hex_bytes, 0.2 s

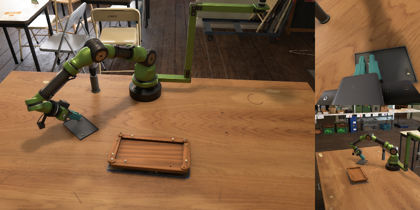R -356 792 930, 49 71 51, 72 0 -69, 11. Camera 830, 1 61 79, 100 -1 0

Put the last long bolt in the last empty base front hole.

7E67F68417EE800816E17
